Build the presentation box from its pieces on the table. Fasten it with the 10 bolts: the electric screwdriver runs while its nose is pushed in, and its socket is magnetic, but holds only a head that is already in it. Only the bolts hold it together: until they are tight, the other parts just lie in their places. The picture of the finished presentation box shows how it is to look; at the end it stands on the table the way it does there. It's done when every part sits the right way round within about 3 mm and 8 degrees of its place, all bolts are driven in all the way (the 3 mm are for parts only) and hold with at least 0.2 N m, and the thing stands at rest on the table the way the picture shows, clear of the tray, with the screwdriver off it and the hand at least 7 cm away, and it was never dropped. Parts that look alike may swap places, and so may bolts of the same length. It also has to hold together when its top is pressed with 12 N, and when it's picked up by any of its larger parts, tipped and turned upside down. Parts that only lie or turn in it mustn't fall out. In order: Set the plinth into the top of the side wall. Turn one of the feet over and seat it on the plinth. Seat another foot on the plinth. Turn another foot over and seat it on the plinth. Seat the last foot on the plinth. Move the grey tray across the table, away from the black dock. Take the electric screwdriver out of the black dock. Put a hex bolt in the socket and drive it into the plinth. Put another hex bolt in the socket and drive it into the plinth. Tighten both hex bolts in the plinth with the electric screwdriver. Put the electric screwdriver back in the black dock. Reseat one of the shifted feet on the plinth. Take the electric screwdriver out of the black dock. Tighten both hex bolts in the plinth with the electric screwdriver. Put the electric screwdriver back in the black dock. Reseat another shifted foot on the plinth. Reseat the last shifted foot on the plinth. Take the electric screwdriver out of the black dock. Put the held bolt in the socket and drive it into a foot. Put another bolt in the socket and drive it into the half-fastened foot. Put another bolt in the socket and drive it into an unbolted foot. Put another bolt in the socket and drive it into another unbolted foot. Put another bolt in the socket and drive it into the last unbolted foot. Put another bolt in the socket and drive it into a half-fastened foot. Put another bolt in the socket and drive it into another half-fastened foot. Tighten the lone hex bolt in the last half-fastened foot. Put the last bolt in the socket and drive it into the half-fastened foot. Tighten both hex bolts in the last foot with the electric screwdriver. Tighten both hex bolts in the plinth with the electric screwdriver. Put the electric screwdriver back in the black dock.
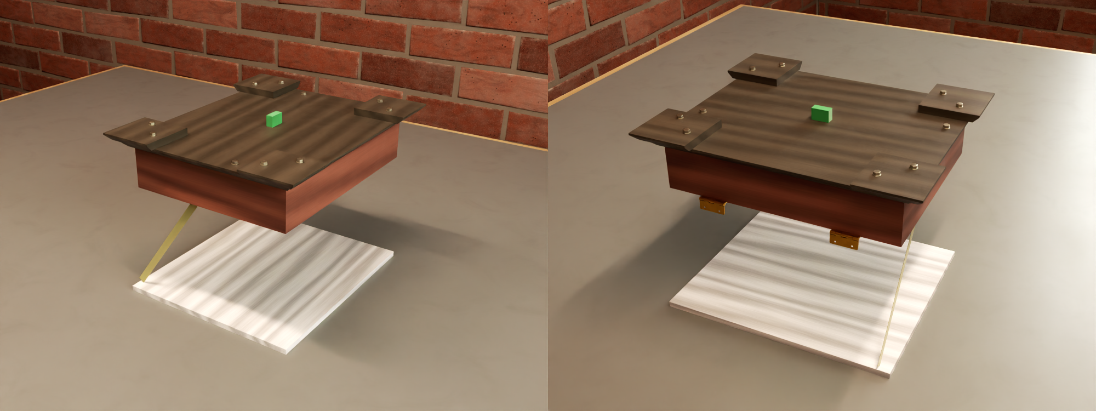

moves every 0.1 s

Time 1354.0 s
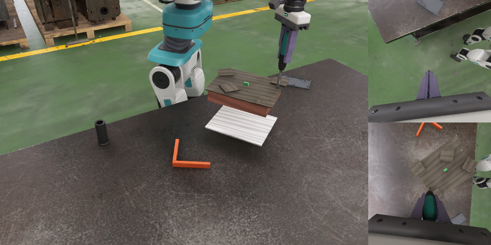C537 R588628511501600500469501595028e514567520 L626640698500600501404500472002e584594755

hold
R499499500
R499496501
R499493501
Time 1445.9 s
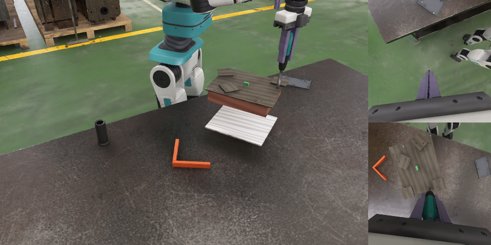C537 R589628510499600500580501561027e516576519 L626640698500600501404500472002e584592756

hold
hold
hold
hold
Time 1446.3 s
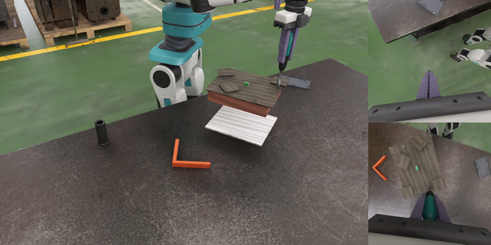C537 R589628510499600500580501561027e516576519 L626640698500600501404500472002e584592756

hold
hold
hold
hold
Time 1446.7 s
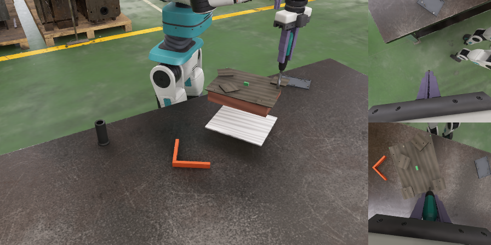C537 R589628510499600500580501561027e516576519 L626640698500600501404500472002e584592756

hold
hold
hold
hold
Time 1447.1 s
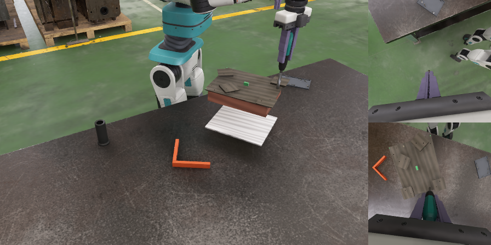C537 R589628510499600500580501561027e516576519 L626640698500600501404500472002e584592756

hold
hold
hold
hold
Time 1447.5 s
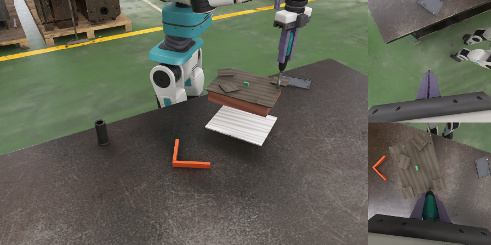C537 R589628510499600500580501561027e516576519 L626640698500600501404500472002e584592756

hold
hold
hold
hold
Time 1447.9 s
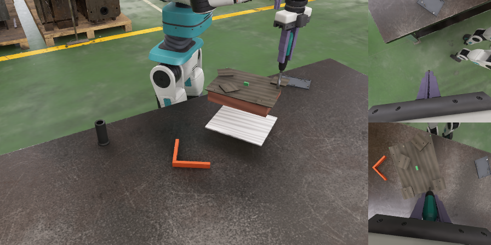C537 R589628510499600500580501561027e516576519 L626640698500600501404500472002e584592756

hold
hold
hold
hold
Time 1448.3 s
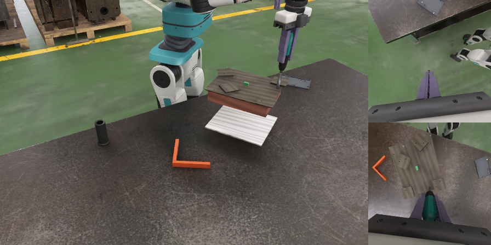C537 R589628510499600500580501561027e516576519 L626640698500600501404500472002e584592756

hold
hold
hold
hold
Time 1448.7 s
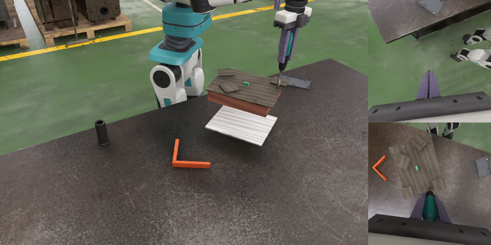C537 R589628510499600500580501561027e516576519 L626640698500600501404500472002e584592756

hold
hold
hold
hold
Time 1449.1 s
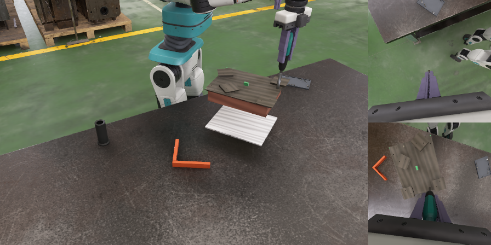C537 R589628510499600500580501561027e516576519 L626640698500600501404500472002e584592756

hold
hold
hold
hold
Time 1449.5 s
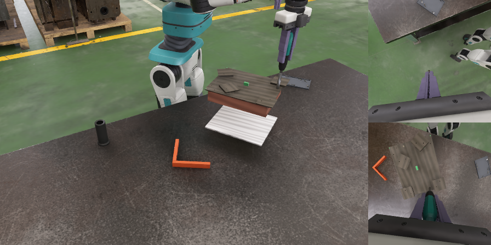C537 R589628510499600500580501561027e516576519 L626640698500600501404500472002e584592756

hold
hold
hold
hold
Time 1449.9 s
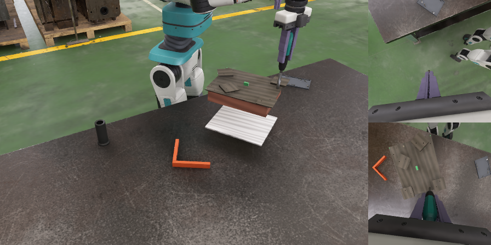C537 R589628510499600500580501561027e516576519 L626640698500600501404500472002e584592756

hold
hold
R500499501
R500497501
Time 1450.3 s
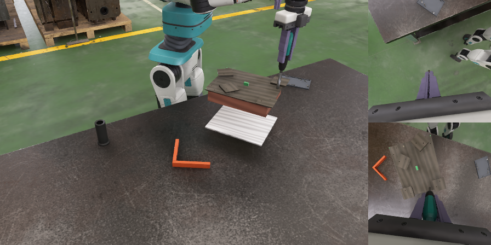C537 R589628510499600500580501561027e516576519 L626640698500600501404500472002e584592756

R500495501
R500492501
R500489501
R499487500
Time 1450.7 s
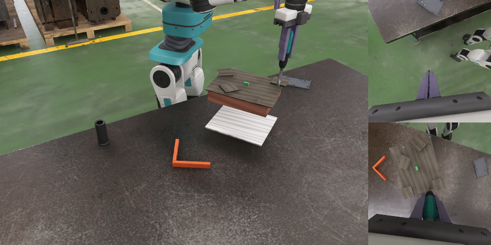C537 R589625510500600501580500561027e516576519 L626640698500600501404500472002e584592756

R499481500
R496475501
R490473505e493483500
R481476508e483482496
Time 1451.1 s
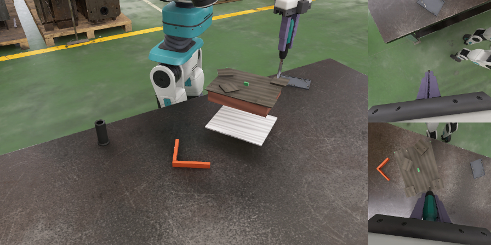C537 R587615511500600500580500561027e515570520 L626640698500600501404500472002e584592756

R470484510e471488491
R463492512e463493488
R458497513
R458498514
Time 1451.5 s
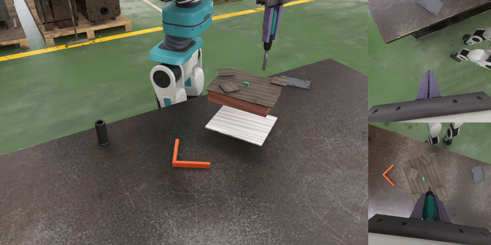C537 R571611516501600500580500561027e499567515 L626639698500600501404500472002e584592756

R463499512
R470498510
R479498509
R487498506
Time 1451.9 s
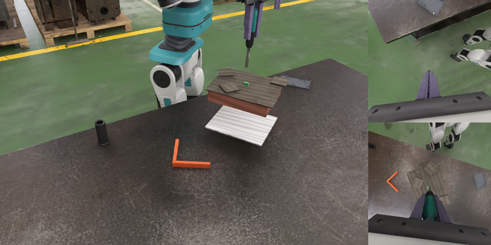C537 R558611521501600500580500560027e488570513 L626640698500600501404500472002e584592756

R494499503500500501500
R499499501
hold
hold
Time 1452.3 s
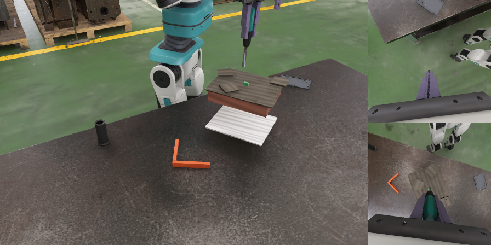C537 R557610522500600500580500560027e487570513 L626640698500600501404500472002e584592756

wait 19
B500500498
R496497499500501500500 L501497497500501500500 B500500491
R490497496500502500500 L504497490500502500500 B500500479
R483498492500504500500 L506499482500504500500 B500500466
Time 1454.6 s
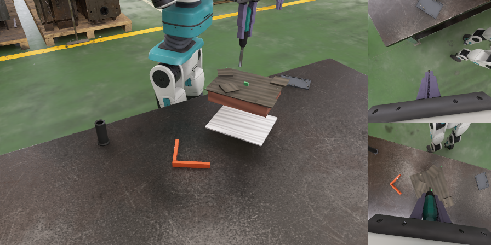C537 R551610519500600500582501557027e481571513 L628639692500600501403500476002e589593751

R477499490501505500500 L506500477501505500500 B500500454
R476499491501505500500 L505500476501505499500 B500500444
R478499494500505500500 L504500478500505499500 B500500437
R481499496500504500500 L503499481499504499500 B500500431
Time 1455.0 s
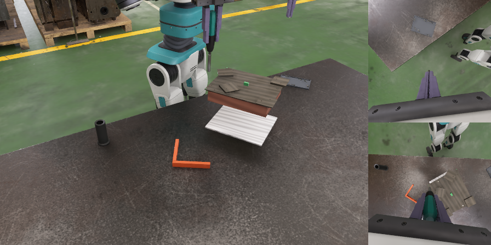C537 R518610510500600500594500535027e450573518 L635639659500600502400500500002e610595725

R484499498500503500500 L501500485499503500500 B500500427
R488499500500502501500 L499500489500502500500 B500500426
R493499501500501501500 L499500493 B500500426
B500500429
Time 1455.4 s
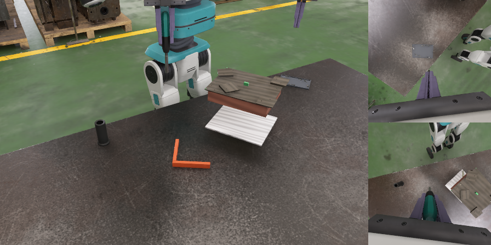C537 R481610509500600500600500510027e418575534 L632639622501600502403500526002e625596692

R502499500 L501500503 B500500434
R507499499500499500500 L502500507499499500500 B500500441
R512499498500498500500 L503500511499498500500 B500500449
R516499497500497500500e510492493 L505500516500497500500 B500500459
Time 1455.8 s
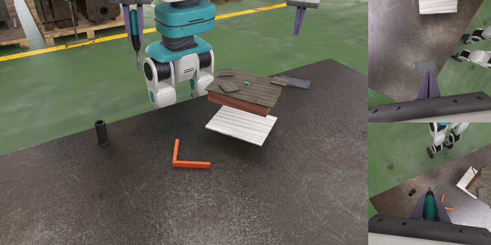C537 R458610513500600501600500493027e400574549 L626639599501600501409501542002e631596670

R520499495500496500500 L507500519500496500500 B500500471
R523498494499495500500 L509500521500495501500 B500500484
R525499494499495500500 L510500523500495501500 B503500495
R524499494500495500500 L508501523500495500500 B514500500
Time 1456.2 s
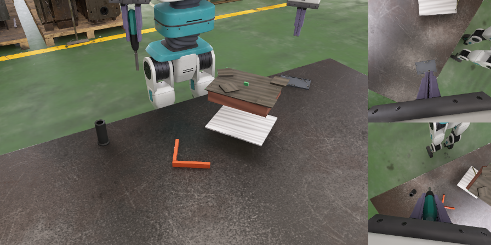C537 R459610512500600500600500494027e400571550 L627639601501600501409500541002e632594671

R518499495500496500500 L506501516500496500500 B529500501
R510501495 L504501506 B540500500
R505504496 L502504502 B541500500
B533500500
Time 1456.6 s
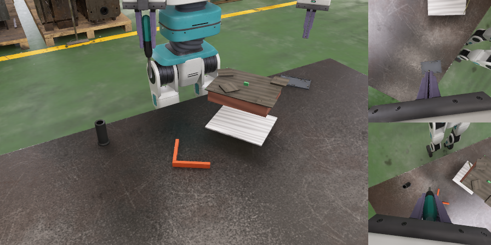C537 R472611497500600500600500497027e411570534 L636640592501600501407500537002e638592664

B517500500
R496494504 L498496499 B503500493
R488495505500501500500 L496495492499502500500 B498500477
R478498506500504500500 L492498482500504499500 B498500462
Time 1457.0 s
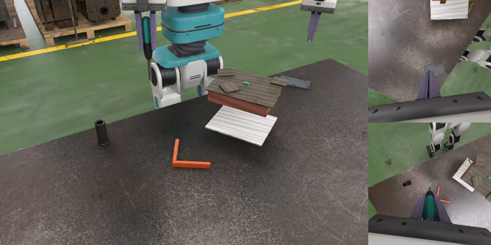C537 R468609496500600500600500494027e409570533 L636639583500600500409500541002e641593654

R475501506500505500500 L490501476501505499500 B499500458
R484500505500504500500 L493500484 B500500466
R502498501500500500500 L501499502499500500500 B501500482
R519497494500496500500 L510501516499497500500
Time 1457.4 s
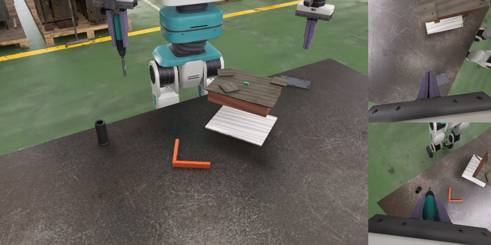C537 R448610502501600500598499479027e396572547 L627639565502600501416501554002e642594634

R525498491501495501500 L513502521500495501500
R518499493500496501500 L509500517500496501500
R508500497 L503499509
R502502499 L500502503
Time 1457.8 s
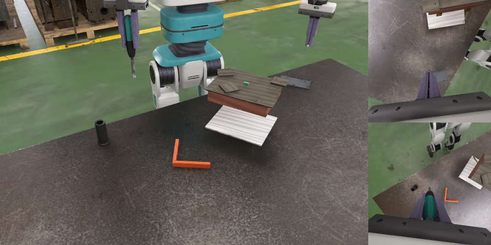C537 R456610499499600500599501485027e401570542 L631639572501600501413500549002e643592642

hold
hold
hold
L500499501
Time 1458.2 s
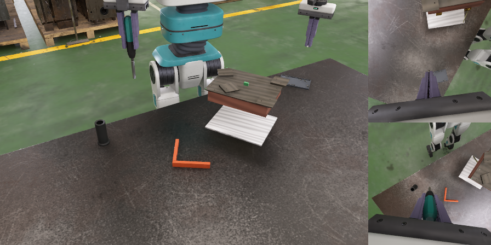C537 R457611499500600500599500485027e401570542 L631640572501600501413500549002e643592642

L500500500
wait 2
R500498500
R500495500
R498493499
